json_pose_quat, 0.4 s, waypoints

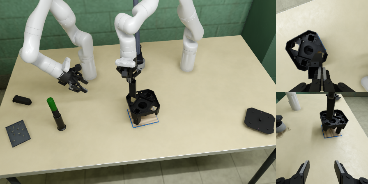R 365 -324 210, 0 68 -73, 100 0 -1, 56. L 402 -87 270, 0 1 -100, -31 -95 -1, 2. Camera 1292 -143 1121, -68 7 -73, 12 99 -1
{"right": {"position": [0.365, -0.324, 0.210], "rotation": [0.261, -0.660, -0.655, -0.258], "gripper": 0.056}, "left": {"position": [0.402, -0.087, 0.270], "rotation": [0.004, -0.988, 0.157, -0.001], "gripper": 0.002}}

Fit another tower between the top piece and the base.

{"right": {"position": [0.378, -0.369, 0.228], "rotation": [0.095, -0.697, -0.705, -0.091]}, "left": {"position": [0.441, -0.022, 0.271], "rotation": [0.003, -0.968, 0.253, -0.001], "gripper": 0.000}}
